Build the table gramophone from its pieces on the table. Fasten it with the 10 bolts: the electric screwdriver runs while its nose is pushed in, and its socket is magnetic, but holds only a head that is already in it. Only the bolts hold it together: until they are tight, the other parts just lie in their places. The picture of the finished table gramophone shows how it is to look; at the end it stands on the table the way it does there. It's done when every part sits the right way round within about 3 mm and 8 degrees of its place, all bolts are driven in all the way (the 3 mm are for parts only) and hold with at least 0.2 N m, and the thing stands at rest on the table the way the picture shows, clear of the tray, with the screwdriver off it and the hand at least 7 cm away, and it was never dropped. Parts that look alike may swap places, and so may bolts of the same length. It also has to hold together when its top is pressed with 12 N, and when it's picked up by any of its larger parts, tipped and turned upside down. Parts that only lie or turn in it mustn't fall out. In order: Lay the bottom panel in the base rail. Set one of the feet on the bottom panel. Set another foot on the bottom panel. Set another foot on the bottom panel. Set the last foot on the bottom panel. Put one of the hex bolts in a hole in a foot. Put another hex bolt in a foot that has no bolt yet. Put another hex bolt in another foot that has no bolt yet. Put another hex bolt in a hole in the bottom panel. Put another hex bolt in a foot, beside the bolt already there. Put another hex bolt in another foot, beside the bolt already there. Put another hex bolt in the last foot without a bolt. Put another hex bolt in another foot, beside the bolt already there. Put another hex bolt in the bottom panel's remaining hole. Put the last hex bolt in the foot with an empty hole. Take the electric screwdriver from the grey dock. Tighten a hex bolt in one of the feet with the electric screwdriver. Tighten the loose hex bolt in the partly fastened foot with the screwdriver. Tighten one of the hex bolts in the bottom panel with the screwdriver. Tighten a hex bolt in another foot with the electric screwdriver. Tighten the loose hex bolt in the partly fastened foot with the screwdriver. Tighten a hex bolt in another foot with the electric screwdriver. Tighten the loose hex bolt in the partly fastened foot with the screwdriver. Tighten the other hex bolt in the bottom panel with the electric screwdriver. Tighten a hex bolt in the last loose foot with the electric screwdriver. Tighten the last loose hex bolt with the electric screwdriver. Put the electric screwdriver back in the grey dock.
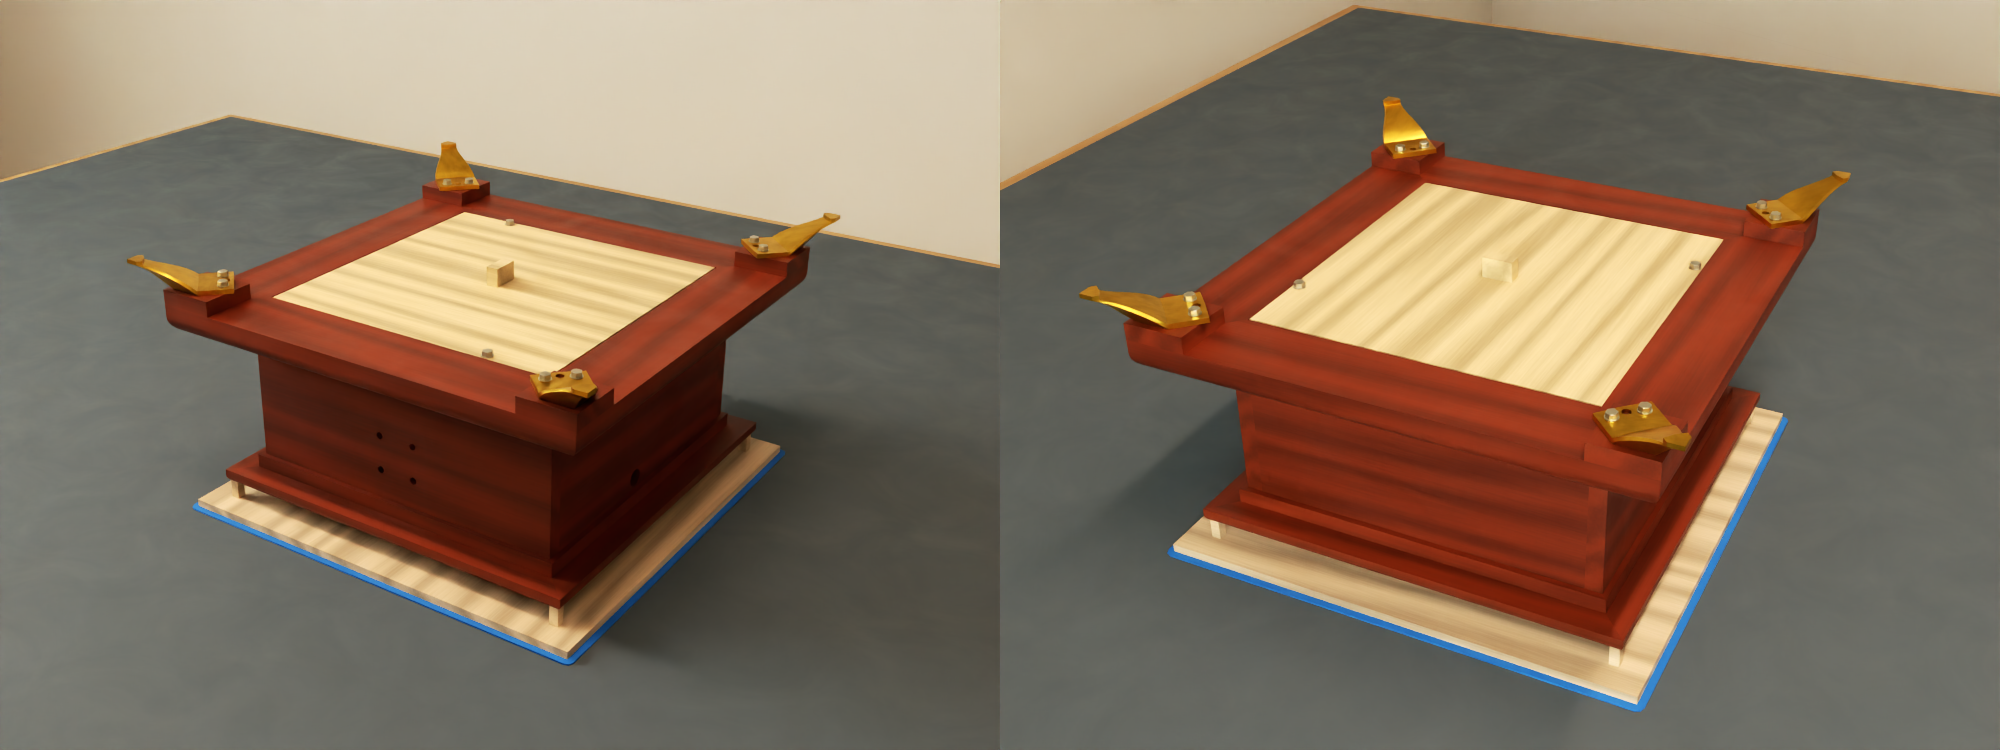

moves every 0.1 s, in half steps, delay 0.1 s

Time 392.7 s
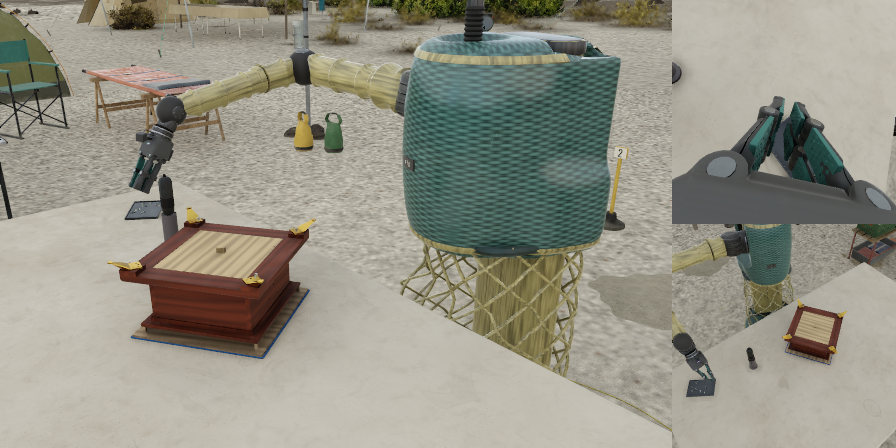C523 R356647675461583460429501570012e472576769

R478556537496496506500
R487546525498498504500
R493534514
R498518504
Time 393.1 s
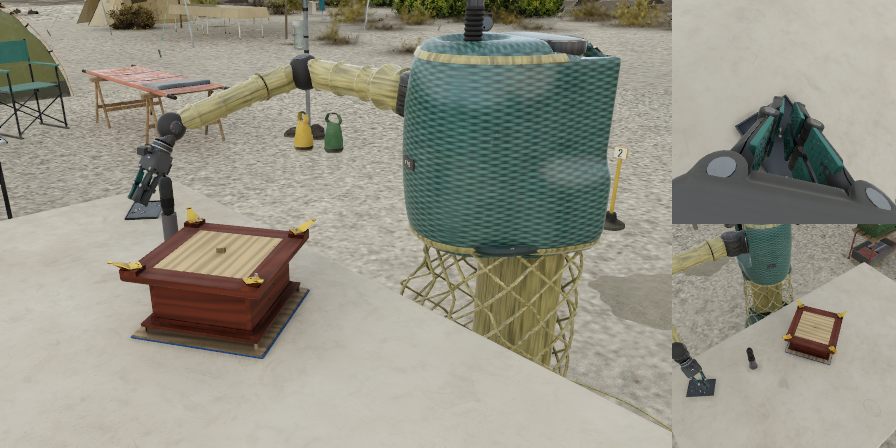C523 R352659683460581457427501568012e473580769

R498506500
hold
R502498500
hold
